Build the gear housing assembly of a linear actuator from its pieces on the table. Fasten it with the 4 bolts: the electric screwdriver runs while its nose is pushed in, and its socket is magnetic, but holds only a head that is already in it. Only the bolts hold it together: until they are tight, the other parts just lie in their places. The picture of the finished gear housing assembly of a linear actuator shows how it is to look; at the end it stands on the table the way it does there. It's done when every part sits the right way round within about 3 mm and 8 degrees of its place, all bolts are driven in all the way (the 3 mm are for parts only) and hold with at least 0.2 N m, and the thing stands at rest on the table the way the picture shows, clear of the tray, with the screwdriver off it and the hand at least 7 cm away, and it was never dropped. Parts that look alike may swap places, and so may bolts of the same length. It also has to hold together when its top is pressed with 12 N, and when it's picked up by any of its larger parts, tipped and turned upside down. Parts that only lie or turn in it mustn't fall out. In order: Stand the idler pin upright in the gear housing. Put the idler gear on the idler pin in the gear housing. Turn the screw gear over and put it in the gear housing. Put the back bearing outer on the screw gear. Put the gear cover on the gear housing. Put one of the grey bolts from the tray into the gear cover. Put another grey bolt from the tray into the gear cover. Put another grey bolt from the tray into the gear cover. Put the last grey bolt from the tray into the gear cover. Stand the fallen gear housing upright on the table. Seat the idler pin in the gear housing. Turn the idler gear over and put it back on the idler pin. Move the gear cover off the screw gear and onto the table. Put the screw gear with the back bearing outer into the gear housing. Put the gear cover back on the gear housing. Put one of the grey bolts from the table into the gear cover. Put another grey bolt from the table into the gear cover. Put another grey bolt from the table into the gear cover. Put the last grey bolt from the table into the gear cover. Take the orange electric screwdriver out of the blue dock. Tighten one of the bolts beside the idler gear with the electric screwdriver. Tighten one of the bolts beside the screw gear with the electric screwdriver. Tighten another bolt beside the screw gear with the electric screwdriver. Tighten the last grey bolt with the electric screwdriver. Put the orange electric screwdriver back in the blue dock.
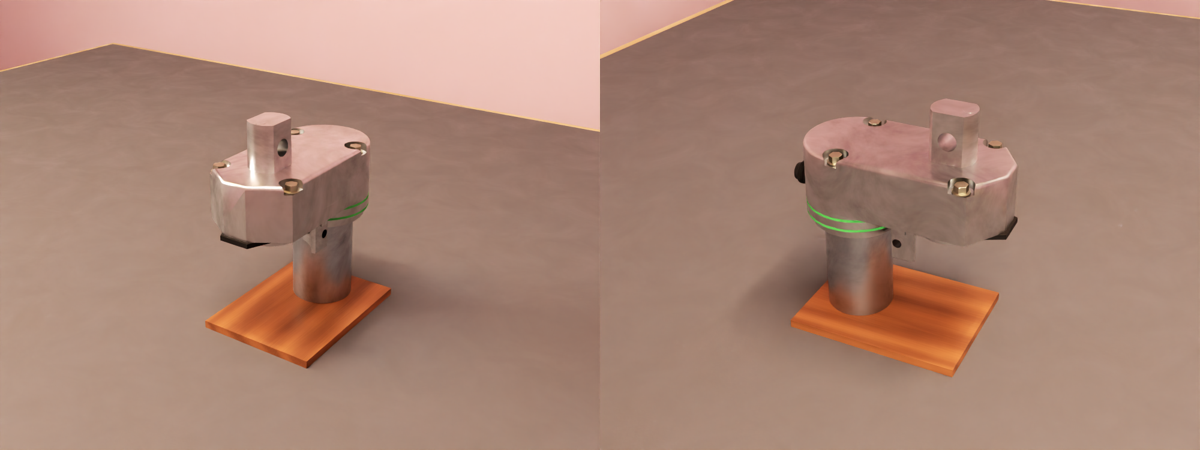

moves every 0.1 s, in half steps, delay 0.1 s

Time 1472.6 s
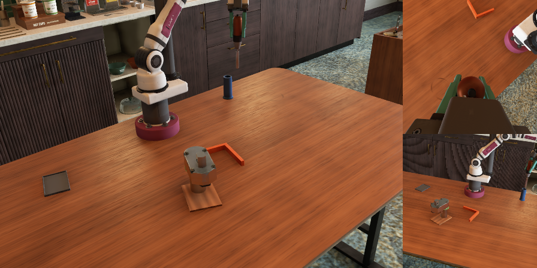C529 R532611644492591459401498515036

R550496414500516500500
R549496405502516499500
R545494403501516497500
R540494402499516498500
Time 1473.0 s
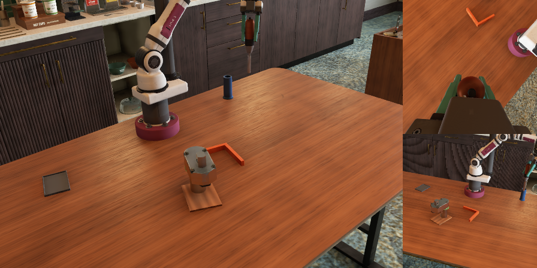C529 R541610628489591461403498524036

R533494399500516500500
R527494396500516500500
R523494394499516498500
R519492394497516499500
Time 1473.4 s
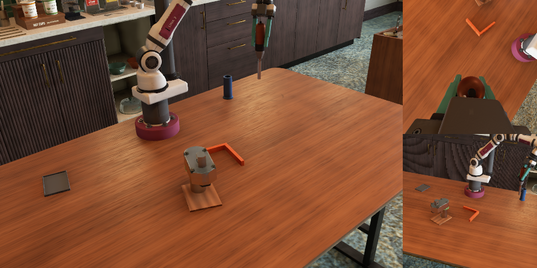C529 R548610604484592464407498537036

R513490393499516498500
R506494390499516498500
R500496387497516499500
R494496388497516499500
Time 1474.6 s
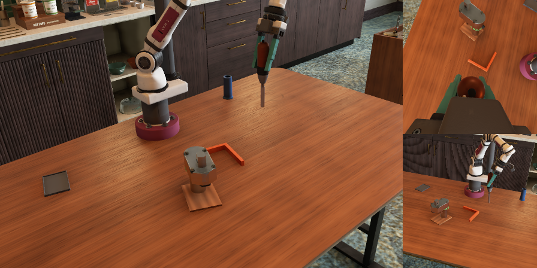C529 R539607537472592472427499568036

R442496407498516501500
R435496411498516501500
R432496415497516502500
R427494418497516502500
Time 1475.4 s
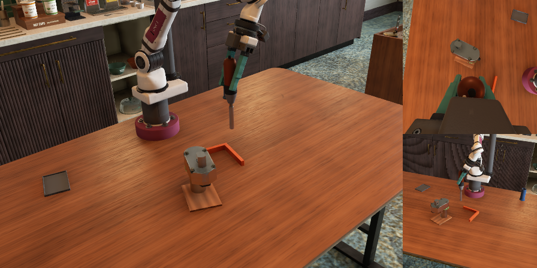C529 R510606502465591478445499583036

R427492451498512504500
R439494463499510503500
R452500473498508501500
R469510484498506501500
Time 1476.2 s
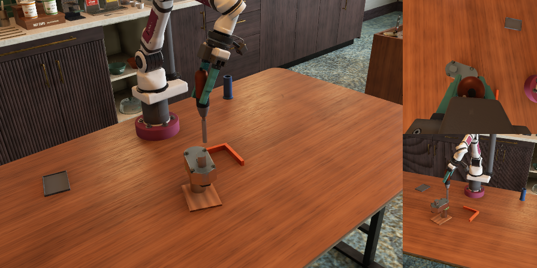C529 R493609491462590481454499589036

hold
hold
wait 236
R500500496
R497500492
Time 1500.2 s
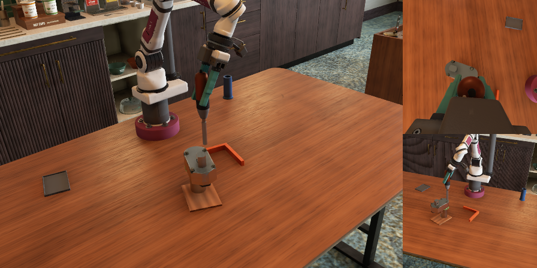C529 R493610491462591481454499589036

R499504494
R501506497
R500508500
R500508500
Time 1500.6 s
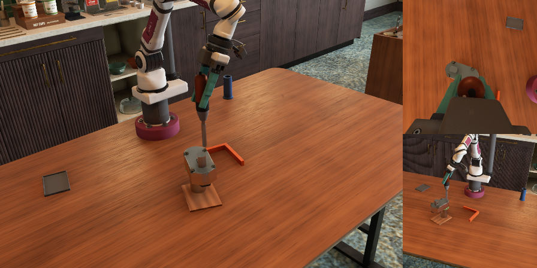C529 R492611490462591481454499589036

R500506500
R500504500
R500504500
R501504502
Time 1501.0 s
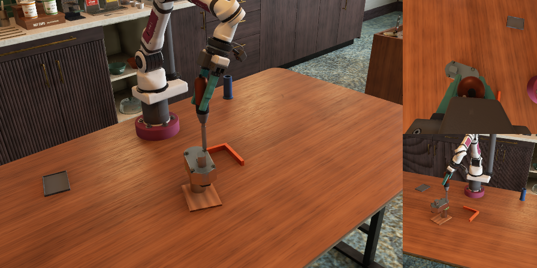C529 R492613490462591481454499589036

R501504502
R501504502
R501504502
R501502502
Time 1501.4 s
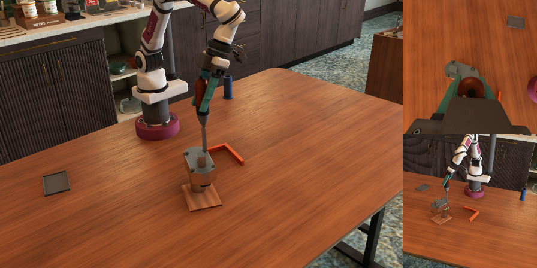C529 R492614490462591481454499589036

R500504500
hold
R500504500
R500504500
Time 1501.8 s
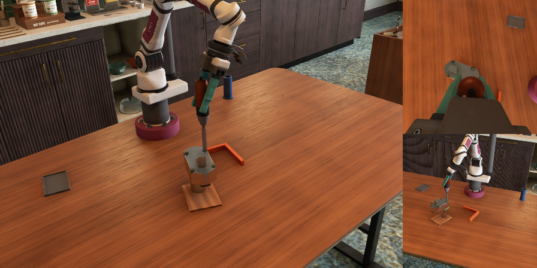C529 R493615490462590481454499589036

R500506500
hold
hold
hold
hold
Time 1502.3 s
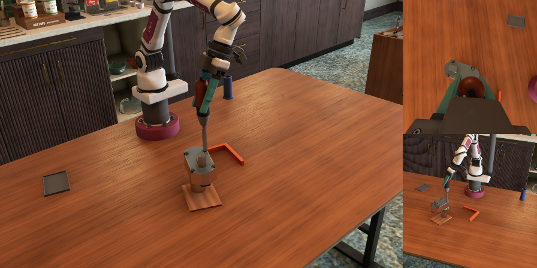C529 R493615490462591481454499589036

R502506499
hold
hold
hold
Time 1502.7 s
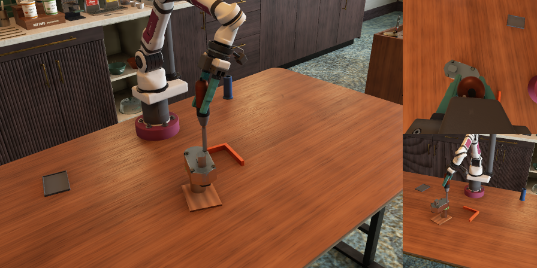C529 R493615490462590481454499589036

R499506498
hold
R500506500
hold
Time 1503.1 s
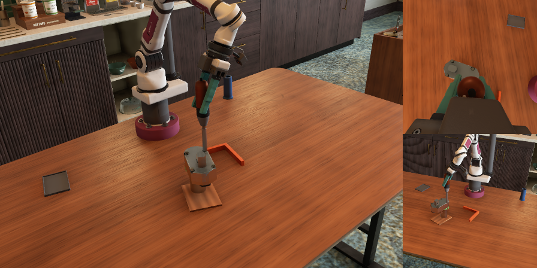C529 R493615490462591481454499589036

hold
R500506500
hold
R499506498
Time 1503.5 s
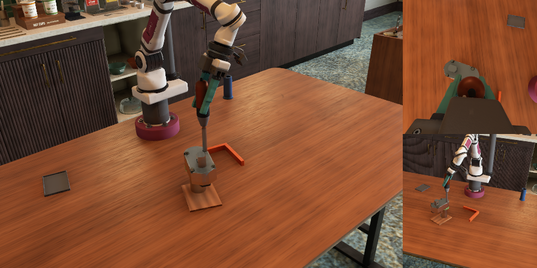C529 R493616490462590481454499589036

hold
hold
R500506500
hold
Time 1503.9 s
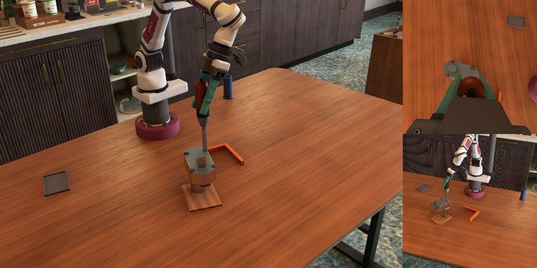C529 R493616490462591481454499589036

hold
hold
R500506500
hold
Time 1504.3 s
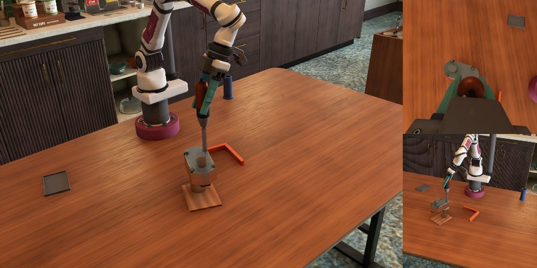C529 R493616490462590481454499589036

R499506498
R501506497
hold
R502506499
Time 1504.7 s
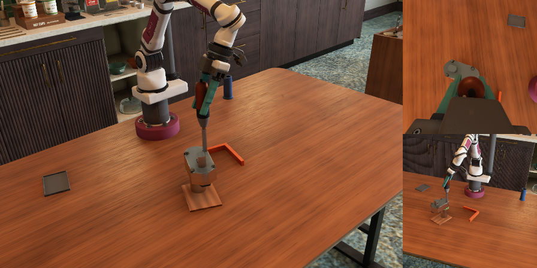C529 R493616490462591481454499589036

R500506500
R500508500
hold
hold
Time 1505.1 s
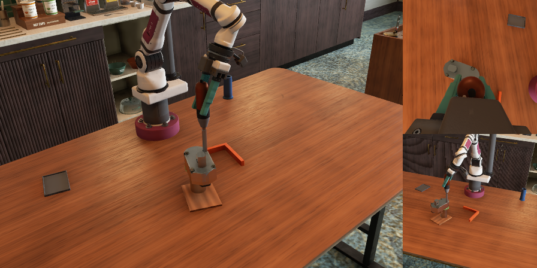C529 R493617490462590481454499589036

R499506498
hold
R499508498
hold
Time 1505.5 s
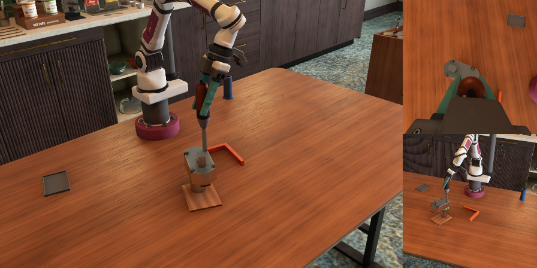C529 R493617490462591481454499589036

hold
hold
hold
hold
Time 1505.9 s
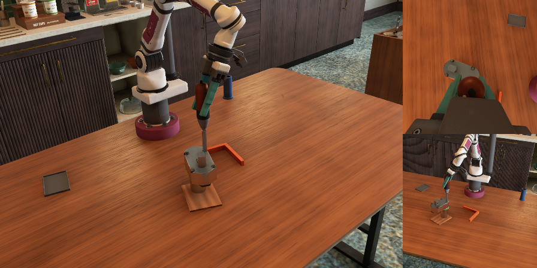C529 R493617490462591481454499589036

hold
hold
hold
hold
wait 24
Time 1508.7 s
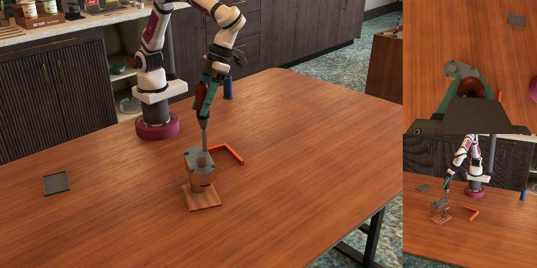C529 R493617490462591482454499589036

hold
hold
hold
hold
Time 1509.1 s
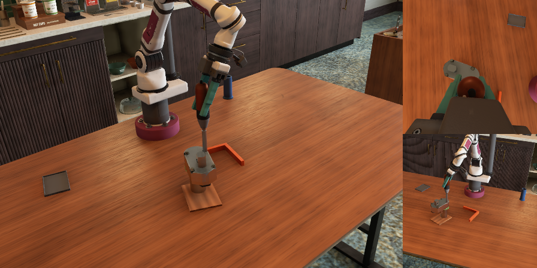C529 R493617490462591482454499589036

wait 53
R502504499
R500494500
R499482498
R498466497498500497500
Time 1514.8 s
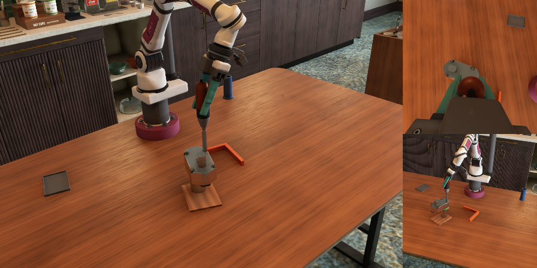C529 R493616490462590481454499589036

R500446493495500496500
R500438488492500495500
R496434479490500495500
R490430466487500491500
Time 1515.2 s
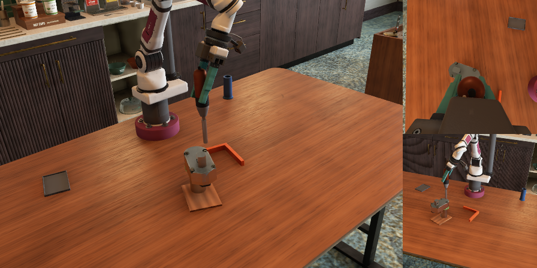C529 R492606488465591478454504589036

R485430457486500492500
R481448451490500495500
R480470446
R479498444499500503500
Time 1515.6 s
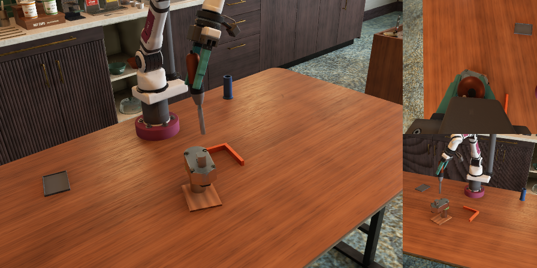C529 R489594479469591471454512588036

R480520449504500507500
R484544456508500509500
R487560464511500510500
R490560473510500508500
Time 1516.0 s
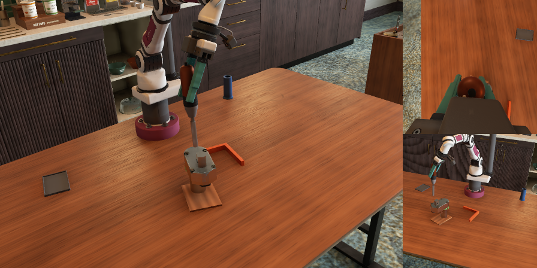C529 R485600469465590476454506589036

R496548482508500505500
R499532491506500501500
R498520497503500501500
hold
